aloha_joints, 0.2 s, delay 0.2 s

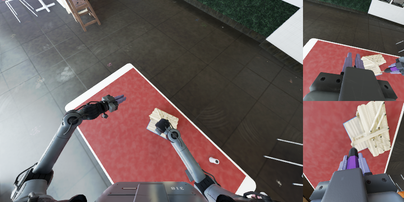R joints -12 6 -30 106 -16 -93 -3, 297 -69 301, 0 0 -100, 76 -66 0, 31. L joints -4 45 -9 118 -43 -16 46, 480 190 504, 60 -60 -53, -71 -71 0, 13. Torso joints 778. Base. Head 0 69. Camera 216 0 1125, 36 0 -93, 0 -100 0
[-0.077, 0.784, -0.160, 2.064, -0.750, -0.287, 0.808, 0.14, -0.207, 0.105, -0.515, 1.848, -0.275, -1.624, -0.057, 0.33, 0.778, 0.000, 0.000, 0.000, -0.001, 1.200]

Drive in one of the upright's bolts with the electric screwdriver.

[-0.077, 0.784, -0.159, 2.064, -0.751, -0.287, 0.809, 0.14, -0.204, 0.113, -0.522, 1.837, -0.273, -1.612, -0.050, 0.23, 0.778, 0.000, 0.000, 0.000, 0.001, 1.199]
